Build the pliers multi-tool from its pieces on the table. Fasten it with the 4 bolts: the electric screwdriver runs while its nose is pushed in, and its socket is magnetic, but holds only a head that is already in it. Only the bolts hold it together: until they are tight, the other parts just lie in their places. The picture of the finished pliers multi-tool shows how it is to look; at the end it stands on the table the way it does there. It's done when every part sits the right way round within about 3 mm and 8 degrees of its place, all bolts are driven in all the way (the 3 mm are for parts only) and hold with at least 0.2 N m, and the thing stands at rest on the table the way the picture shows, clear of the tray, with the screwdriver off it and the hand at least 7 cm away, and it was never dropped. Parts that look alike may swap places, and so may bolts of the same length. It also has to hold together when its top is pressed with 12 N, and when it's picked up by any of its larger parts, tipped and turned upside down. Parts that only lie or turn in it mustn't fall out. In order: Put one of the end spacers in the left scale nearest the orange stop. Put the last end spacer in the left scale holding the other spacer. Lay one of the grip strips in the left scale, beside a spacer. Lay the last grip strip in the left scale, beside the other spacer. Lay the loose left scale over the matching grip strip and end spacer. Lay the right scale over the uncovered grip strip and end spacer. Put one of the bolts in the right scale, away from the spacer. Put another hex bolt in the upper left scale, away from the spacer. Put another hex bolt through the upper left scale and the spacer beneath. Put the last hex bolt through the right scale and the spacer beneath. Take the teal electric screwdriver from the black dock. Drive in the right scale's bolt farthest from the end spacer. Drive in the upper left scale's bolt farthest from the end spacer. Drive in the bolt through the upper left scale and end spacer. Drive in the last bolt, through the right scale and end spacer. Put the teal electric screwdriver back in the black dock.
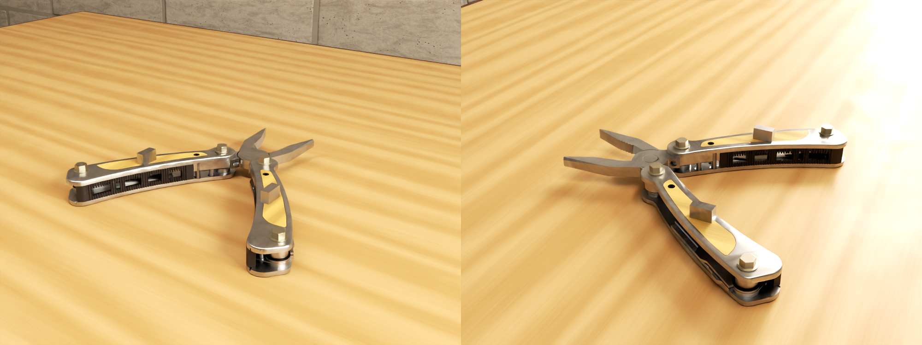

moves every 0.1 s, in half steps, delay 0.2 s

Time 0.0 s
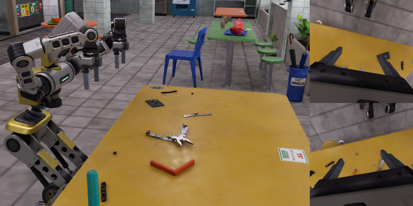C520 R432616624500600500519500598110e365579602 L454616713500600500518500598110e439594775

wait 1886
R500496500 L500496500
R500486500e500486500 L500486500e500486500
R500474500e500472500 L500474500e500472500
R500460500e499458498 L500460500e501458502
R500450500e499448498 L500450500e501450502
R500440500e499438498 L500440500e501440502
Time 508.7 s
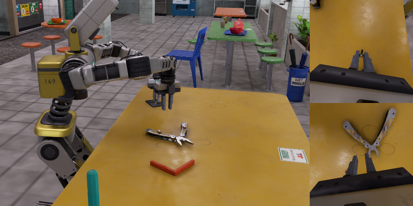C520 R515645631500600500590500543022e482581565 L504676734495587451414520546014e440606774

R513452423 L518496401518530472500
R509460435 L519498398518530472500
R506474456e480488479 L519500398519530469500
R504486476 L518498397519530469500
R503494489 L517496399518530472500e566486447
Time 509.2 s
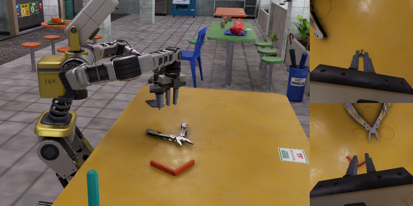C520 R519632611500600500590500543022e474578553 L509675707507594467437530572014e452603767

L519494398518530472500
L522494399519530469500
L522492399519530469500
L521492397520530471500
L521492397520530471500
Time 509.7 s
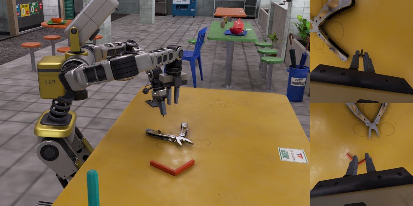C520 R519631609500600500590500543022e474578553 L514674680525595479469528591014e469600750

L521494397518530472500
L521494397517530470500
L519494398517530470500
L518496404518530472500e523492401
L513502419514524477500
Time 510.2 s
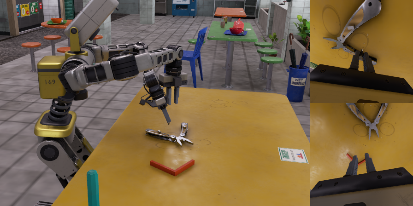C520 R519631609500600500590500543022e474578553 L519672652545588486501515599014e481600724

L510508437511518484500
L506520465506512491500
L504520483503506493500
L501518494
L500512500500500500500
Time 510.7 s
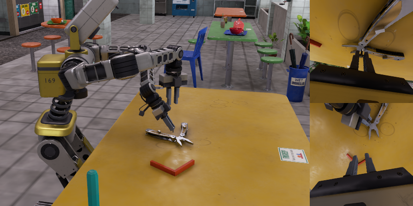C520 R519631609500600500590500543022e474577553 L523675636557581486520503598014e483601709

L500506500
hold
hold
hold
hold
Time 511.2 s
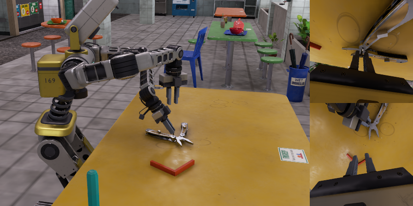C520 R519631609500600500590500543022e474577553 L523676635557581486520503598014e483602708

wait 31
L501502502
L501504502498500501500
L501506502
L501506502498500501500
L501506502
L500506500
L500506500
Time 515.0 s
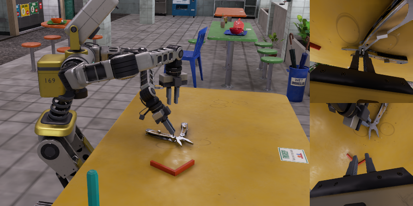C520 R519631609500600500590500543022e474577553 L523678636556582485520504598014e483603709

hold
L500504500
hold
hold
hold
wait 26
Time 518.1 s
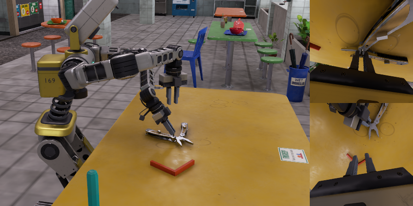C520 R519631609500600500590500543022e474577553 L523678636556581485520504598014e483603709

hold
L500500500
hold
L497500499
hold
L499500498
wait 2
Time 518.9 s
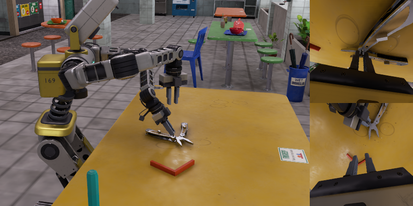C520 R519631609500600500590500543022e474577553 L523679636556582485520504598014e483604709

hold
hold
hold
hold
hold
hold
hold
hold
L500500500498500501500
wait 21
L500502500
L500506500
L500508500
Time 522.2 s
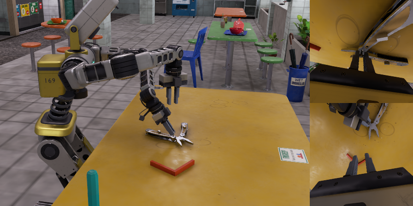C520 R519631609500600500590500543022e474577553 L523679636556582485520505598014e483604709

L501506502
L501504502
L501502502500500500514
L500500500500500500510
hold
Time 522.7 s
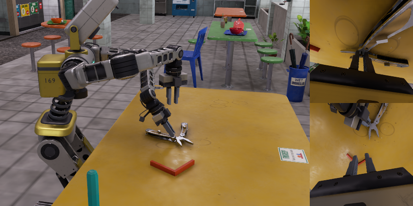C520 R519631609500600500590500543022e474577553 L523680636556582485520505598025e483605709

hold
hold
hold
hold
hold
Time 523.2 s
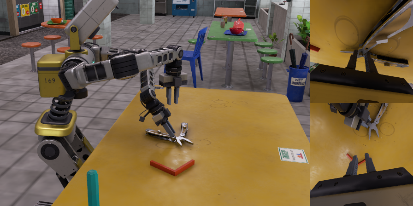C520 R519631609500600500590500543022e474577553 L523680636556582485520505598024e483605709

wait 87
L500494500
L501484502
L500472512500496500500
L497466525500492500500
L495466548502484499500
L494474573502478499500
L491488591502472499500
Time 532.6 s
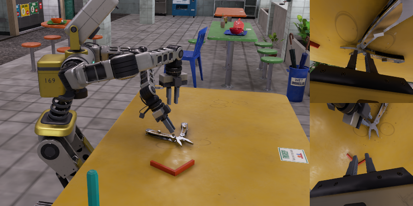C520 R519631609500600500590500543022e474577553 L522674640556582487516505599024e483600714

L489500603502470499500
L490504608502468499500
L490504608502466499500
L488504609504466500500
L486504610504466500500
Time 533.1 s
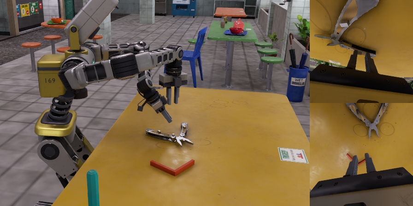C520 R519631609500600500590500543022e474577553 L520672665559581503490503599024e480598730

L486504610502468499500
L488504609502468499500
L487504607503468501500
L486504606504466500503
L484506607503466498500
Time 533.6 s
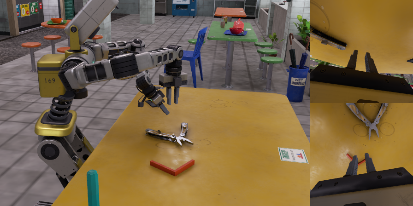C520 R519631609500600500590500543022e474577553 L516673694555580522460502592024e471597747

L485506608503468498496e459496552
L484504609502468499500
L484502609502466499500
L485502608502466499500
L487502607503468498500
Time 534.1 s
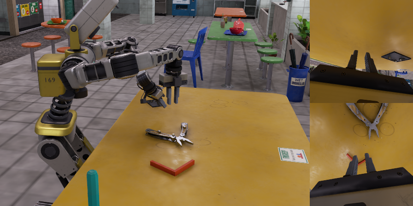C520 R519631609500600500590500543022e474576553 L512674723547579539435501576023e459597761

L484504607504468500500
L485504604503468501500
L486506594502470499500
L488512578502476499500
L492518552502484499500
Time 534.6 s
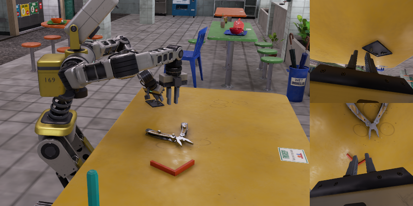C520 R519631609500600500590500543022e474576553 L508675752533578553415500553023e447598771

L496520531502490499500
L499520513e507502496
L499516503
hold
hold
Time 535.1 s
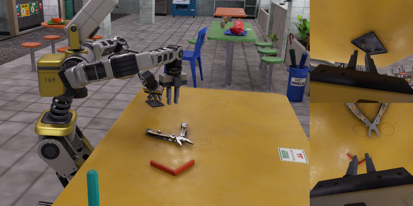C520 R519631609500600500590500543022e474576553 L506680762527577558410500543023e446599771

L500500500
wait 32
L500504500
L500508500
L500516500500498500500
L500524500
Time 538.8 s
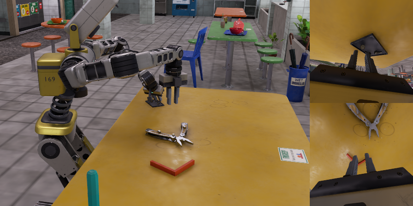C520 R519631609500600500590500543022e474576553 L506681762528577557410500543023e446600771

L500524500500498500500
L500518500
L500508500
hold
L500500500500500500477
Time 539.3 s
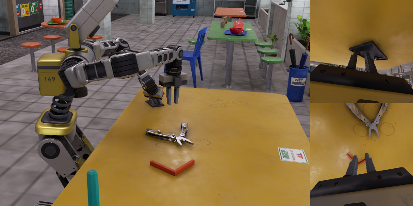C520 R519631609500600500590500543022e474576553 L506686762527577558409500542023e448602770

hold
hold
hold
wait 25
L500494500
L500486500
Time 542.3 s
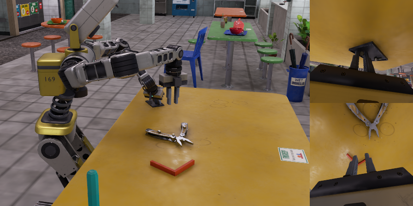C520 R519631609500600500590500543022e474576553 L506686762527577558409500542014e448602770

L502474492497500502500
L506464480494498501500
L511462458488496503500
L513468435480496506500
L518480413475496509500
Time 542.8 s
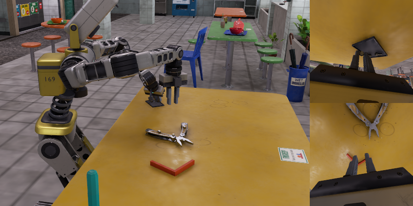C520 R519631609500600500590500543022e474576553 L507679757525580554409501541014e448599770

L522492399470496509500
L523498394469494510500e546496464
L524498395467494511500
L526498394466496510500
L526500394468496509500
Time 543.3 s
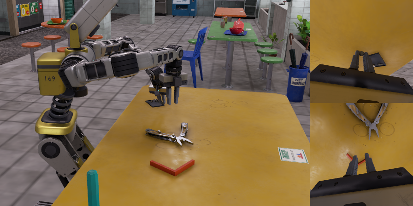C520 R519631609500600500590500543022e474575553 L514676728514595529406503535014e459598762

L523498394468494509500
L525496392466494510500
L525496392466494510500
L525494392468494509500
L522496392469494510500e531516452
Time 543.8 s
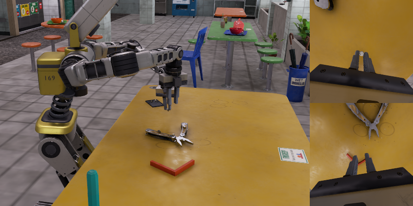C520 R519631609500600500590500543022e474575552 L521675700505600500404505529014e468602751

L523494394469496510500
L526494394468496509500
L526492394468494509500
L525492392468494509500
L525492392466494510500
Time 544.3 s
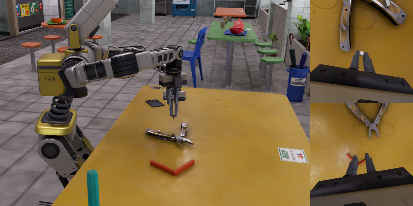C520 R519631609500600500590500543022e474576553 L526674674497596474403504524014e476608737

L523492394468494509500
L522492396469494507500
L520498412474496507500
L515508434480496506500
L511516460488496503500
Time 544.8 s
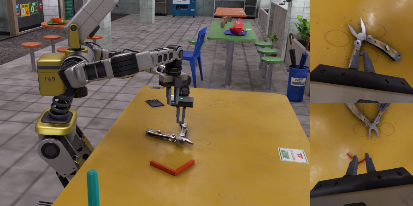C520 R519631609500600500590500543022e474576553 L533672647491585447402501518014e480615719

L506522480493498500500
L503520493
L500514500
L501506502500500500500
hold
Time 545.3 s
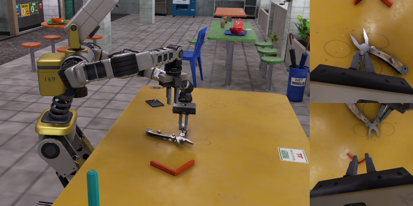C520 R519631609500600500590500543022e474576553 L534676641491581442401501517014e480619713

L500502500
hold
L500500500
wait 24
L500502500
L500504500
L500506500
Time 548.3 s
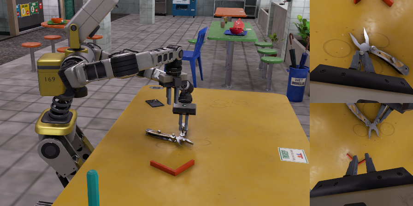C520 R519631609500600500590500543022e474576553 L534677641491581442401501517014e480620713

L501508502
L501508502
L500506500
hold
L500504500
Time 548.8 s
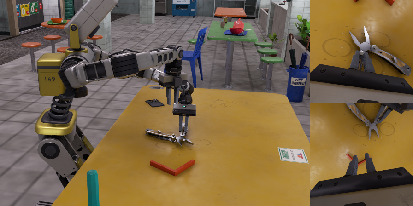C520 R519631609500600500590500543022e474576553 L534678641491581442401501517014e480620712

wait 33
L497506499
hold
hold
hold
L499498498
hold
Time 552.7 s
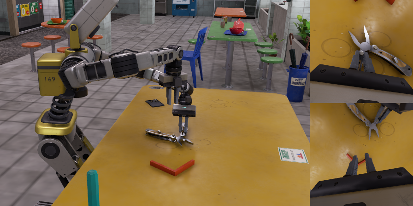C520 R519631609500600500590500543022e474576553 L534679641491581442401501517014e480621712

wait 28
L500502500
L500504500
L501506502
L501508502501500497500
L501506502
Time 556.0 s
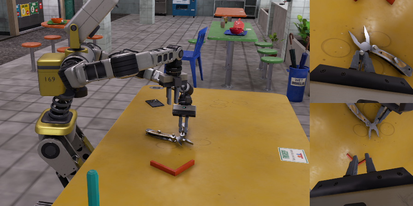C520 R519631609500600500590500543022e474576553 L534680641491581442401501517014e480621712

hold
L501500502500500500514
L500500500500500500510
hold
hold
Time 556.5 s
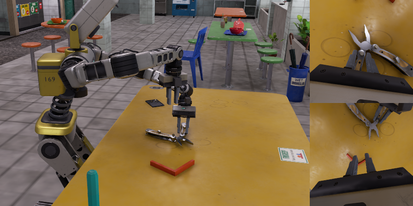C520 R519631609500600500590500543022e474576553 L534680641492581442401502517024e480621712

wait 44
L501494502
L499484503
L497470511500498500500
L494464525500494500500
L489468547500488500500
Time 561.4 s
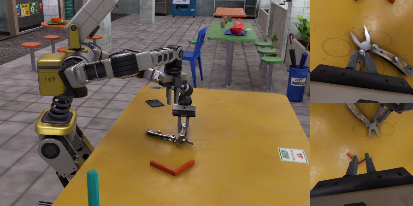C520 R519631609500600500590500543022e474576553 L534678642492581442401503517024e480620715

L485474566501484502503
L480486585501480502500
L479498598501478502496e462486602
L476506605501476502500
L478506604501476502500
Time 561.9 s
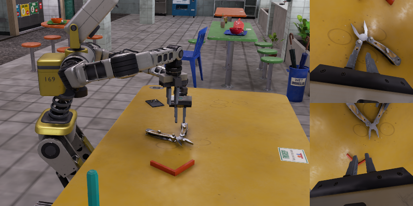C520 R519631609500600500590500543022e474576553 L530672658500582442400502503027e474616738

L477506602502478503500
L478502601502478503500
L477502602501478502500
L478502604501476502503
L479502603501476502500
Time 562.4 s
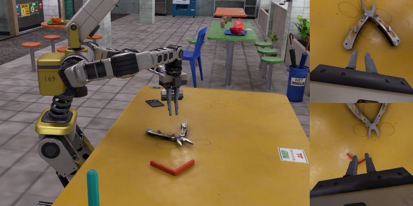C520 R519631609500600500590500543022e474576553 L524673686511582445402501481023e459614760

L478504601502476503495
L477504602502478503500
L475504603503478501500
L475504603503476501500
L474506601501476502500
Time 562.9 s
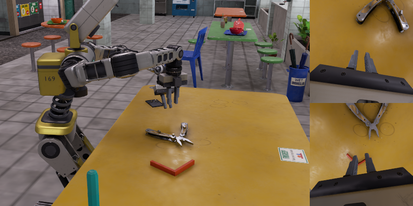C520 R519631609500600500590500543022e474576553 L518673713522583449408500460021e441610773

L477504602501476502500
L478504604501476502503
L478502604501476502500
L477504602504478502495
L478502604504478502500
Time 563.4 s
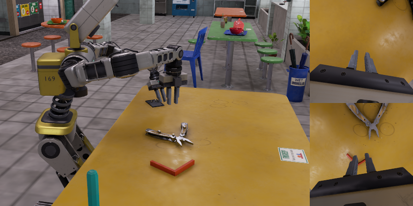C520 R519631609500600500590500543022e474576553 L510675744532584457421499439024e425606779

L477502602501476502500
L479506594501478502500
L483512579503482501500
L489518554503488501500
L494522532
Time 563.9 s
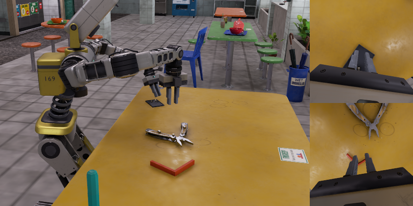C520 R519631609500600500590500543022e474576553 L505676769539586466435500424019e416604781

L497520514500496500500
L499516503500498500500
hold
hold
hold
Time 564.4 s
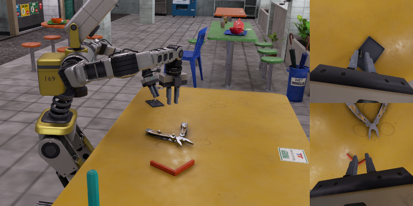C520 R519631609500600500590500543022e474576553 L504680773540586468437500422019e416604780

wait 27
L500502500
L498508501
L497514499
L499522498
L500524500
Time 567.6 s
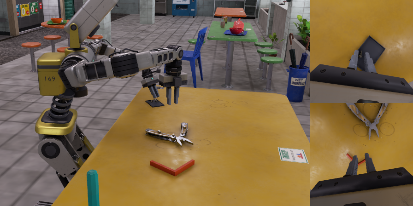C520 R519631609500600500590500543022e474576553 L504681773540586468437500422019e417605780

L500520500
L500512500
hold
hold
L500500500500498500481
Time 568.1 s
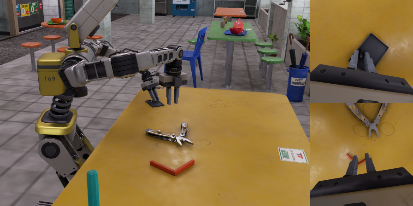C520 R519631609500600500590500543022e474576553 L504686773540586468437500422019e418606780

hold
L500500500500500500500
hold
hold
hold
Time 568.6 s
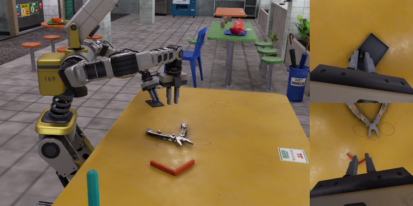C520 R519631609500600500590500543022e474576553 L504686773540586468438500422014e418606780

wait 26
L500494500
L500488500
L504476495499498503500
L506464487497492507500
L511460472493484511500
L516464454488474519500
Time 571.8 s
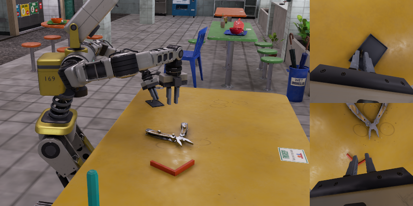C520 R519631609500600500590500543022e474576553 L504682772539586468439499421014e417605780

L522476437485464528500e533498496
L525488423482456535500
L528496416480452536500
L528500414478450537500
L531498414478450537500
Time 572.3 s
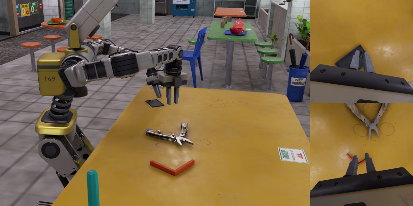C520 R519631609500600500590500543022e474576553 L509676757529590467468476408014e426605779

L531496414481450538500e568504476
L531494414481450538500
L531494414480450536500
L530496413478452537500
L531496414478452537500
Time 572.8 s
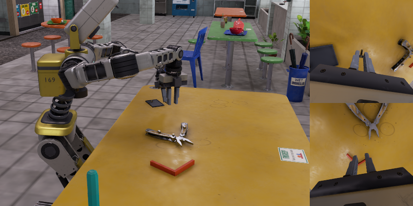C520 R519631609500600500590500543022e474576553 L519675732513590459527457414014e443607772

L531496414480450536500
L532496412480450536500
L532494412480450536500
L532494412480452536500
L533494413480452536500
